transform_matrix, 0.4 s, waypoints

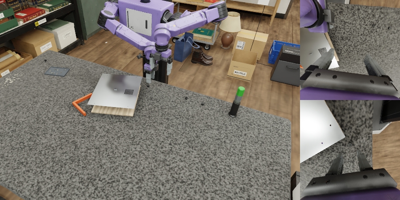R 320 214 70, 0 0 -100, -99 -11 0, 44. L 410 332 233, 0 0 -100, 0 100 0, 94. Base. Camera 1345 838 919, -65 -39 -65, -53 85 1
right matrix: 0.113 -0.994 0.005 0.320 -0.994 -0.113 -0.002 0.214 0.002 -0.005 -1.000 0.070; gripper: 0.044
left matrix: -1.000 0.004 0.000 0.410 0.004 1.000 0.001 0.332 0.000 0.001 -1.000 0.233; gripper: 0.094
base: 0.000 0.000 0.000

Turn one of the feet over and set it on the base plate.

right matrix: 0.100 -0.995 0.006 0.318 -0.995 -0.100 0.000 0.203 0.000 -0.006 -1.000 0.051; gripper: 0.033
left matrix: -1.000 0.013 0.000 0.410 0.013 1.000 -0.001 0.332 0.000 -0.001 -1.000 0.233
base: 0.000 0.000 0.001
